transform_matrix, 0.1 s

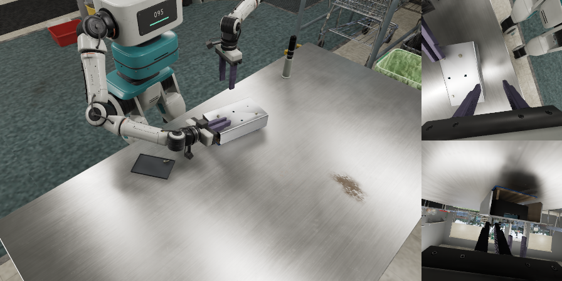R 522 -25 860, 10 97 -24, -100 10 -1, 14. L 400 131 913, 1 0 -100, -95 32 -1, 64. Base. Camera 1125 -832 1745, -46 54 -70, 76 65 1
right matrix: -0.009 -0.995 0.097 0.522 -0.236 0.096 0.967 -0.025 -0.972 -0.014 -0.236 0.860; gripper: 0.014
left matrix: -0.319 -0.948 0.006 0.400 -0.948 0.319 -0.001 0.131 -0.001 -0.006 -1.000 0.913; gripper: 0.064
base: 0.000 0.000 0.000

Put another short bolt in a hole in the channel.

right matrix: -0.010 -0.995 0.096 0.522 -0.236 0.096 0.967 -0.025 -0.972 -0.013 -0.236 0.857; gripper: 0.008
